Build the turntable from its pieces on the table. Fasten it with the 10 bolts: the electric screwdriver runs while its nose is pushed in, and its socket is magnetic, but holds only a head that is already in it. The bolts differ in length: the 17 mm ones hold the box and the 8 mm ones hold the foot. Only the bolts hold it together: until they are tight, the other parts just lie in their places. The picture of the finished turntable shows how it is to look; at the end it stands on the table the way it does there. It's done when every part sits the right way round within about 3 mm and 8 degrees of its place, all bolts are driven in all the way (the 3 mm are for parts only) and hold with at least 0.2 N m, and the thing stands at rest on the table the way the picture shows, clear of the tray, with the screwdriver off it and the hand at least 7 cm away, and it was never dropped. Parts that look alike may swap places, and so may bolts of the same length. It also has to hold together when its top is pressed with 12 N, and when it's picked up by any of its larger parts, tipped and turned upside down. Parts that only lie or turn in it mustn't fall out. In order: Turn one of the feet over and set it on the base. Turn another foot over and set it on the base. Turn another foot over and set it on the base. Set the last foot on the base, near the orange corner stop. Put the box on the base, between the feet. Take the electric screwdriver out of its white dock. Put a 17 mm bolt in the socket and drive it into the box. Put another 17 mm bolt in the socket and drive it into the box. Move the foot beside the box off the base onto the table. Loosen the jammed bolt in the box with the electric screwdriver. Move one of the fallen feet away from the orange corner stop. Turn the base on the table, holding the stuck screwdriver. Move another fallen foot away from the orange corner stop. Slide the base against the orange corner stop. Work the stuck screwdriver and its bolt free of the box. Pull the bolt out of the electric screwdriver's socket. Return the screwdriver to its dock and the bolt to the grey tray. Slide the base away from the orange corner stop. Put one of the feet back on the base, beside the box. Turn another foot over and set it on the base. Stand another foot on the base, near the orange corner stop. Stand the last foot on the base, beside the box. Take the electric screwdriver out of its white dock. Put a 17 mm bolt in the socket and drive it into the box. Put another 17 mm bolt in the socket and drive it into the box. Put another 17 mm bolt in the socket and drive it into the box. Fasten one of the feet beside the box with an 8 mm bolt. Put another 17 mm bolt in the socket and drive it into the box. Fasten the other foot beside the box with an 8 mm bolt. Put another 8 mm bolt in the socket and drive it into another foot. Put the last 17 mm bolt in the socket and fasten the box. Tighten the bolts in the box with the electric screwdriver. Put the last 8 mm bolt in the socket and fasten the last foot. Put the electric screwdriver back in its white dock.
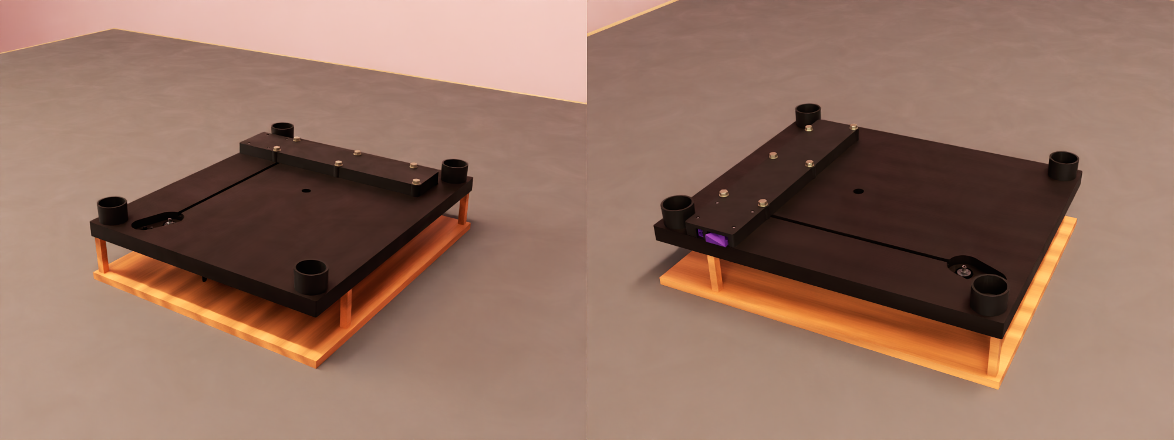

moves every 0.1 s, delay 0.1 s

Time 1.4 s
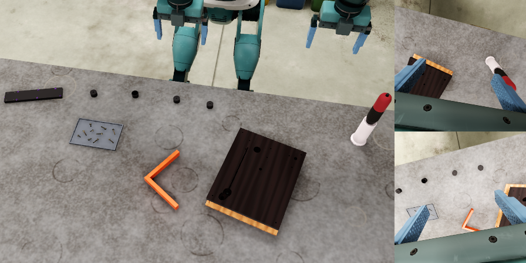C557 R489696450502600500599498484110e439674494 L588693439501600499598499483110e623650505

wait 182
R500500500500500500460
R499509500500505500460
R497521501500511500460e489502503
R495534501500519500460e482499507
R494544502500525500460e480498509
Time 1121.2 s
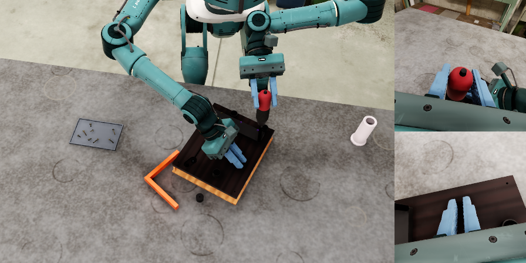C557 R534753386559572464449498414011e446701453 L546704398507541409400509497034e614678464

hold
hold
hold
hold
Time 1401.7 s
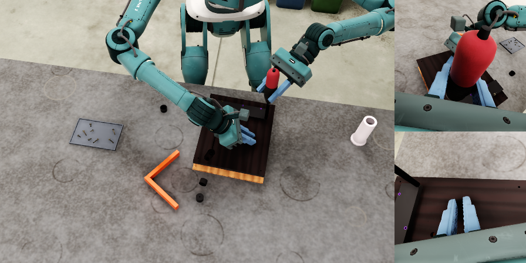C557 R542753406571570502505497400011e449705453 L547719418432548444437501578034e649705487

hold
hold
hold
hold
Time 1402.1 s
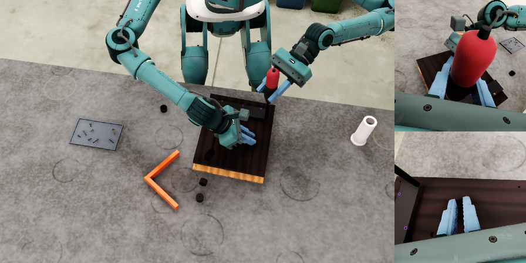C557 R542753406571570502505497400011e449705453 L547719418432548444437501578034e649705486

hold
hold
hold
hold
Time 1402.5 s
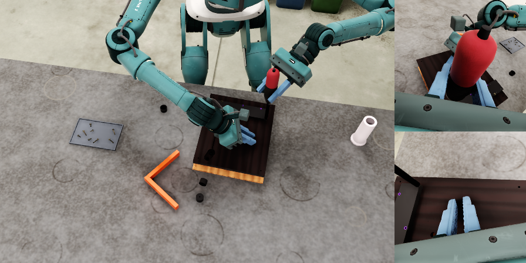C557 R542753406571570502505497400011e449705453 L547719418432548444437501578034e649705487

hold
hold
hold
hold
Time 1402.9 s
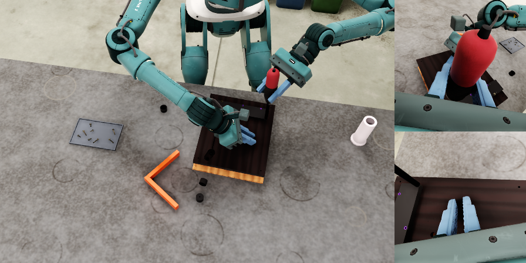C557 R542753406571570502505497400011e449705453 L547719418432548444437501578034e649705487

hold
hold
hold
hold
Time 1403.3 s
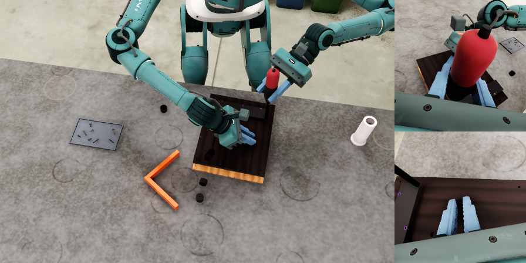C557 R542753406571570502505497400011e449705453 L547719418432548444437501578034e649705487

L502501500501499502500
L505499500499500502500
L505500500
L504502498
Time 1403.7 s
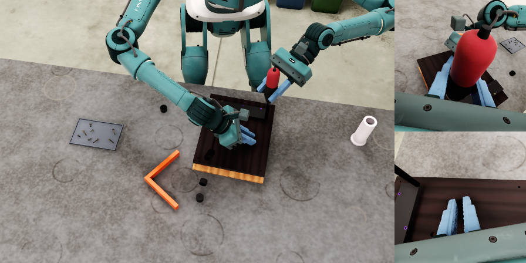C557 R542753406571570502505497400011e449705453 L548719418432547444437501578034e650705488

L503505499
L503508499
hold
L503506499
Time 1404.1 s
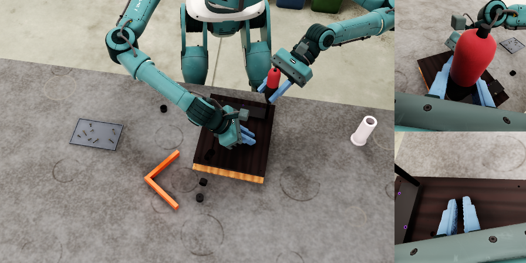C557 R542753406571570502505497400011e449705453 L548720418432546443437503578034e650706488

hold
L503507497
L500507496503500499500
L496506498
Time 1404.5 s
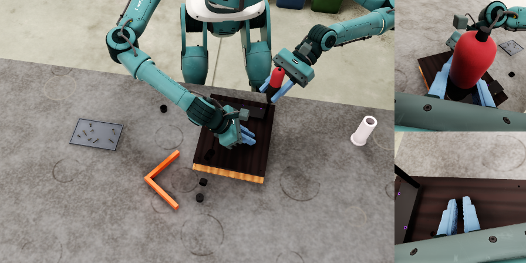C557 R542753406571571502505497400011e449705453 L550720418431545443435497576034e651706489

hold
L503505502
hold
L503505500
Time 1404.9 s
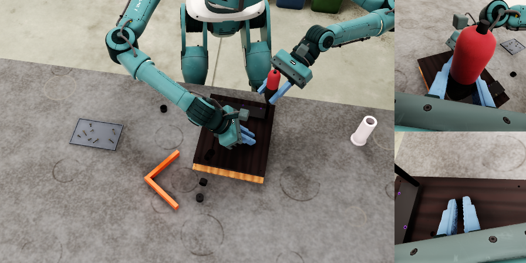C557 R542753406571570502505497400011e449705453 L548720418432546443436501577034e650706488

L503502500
L503498500
L504498500
L504499501
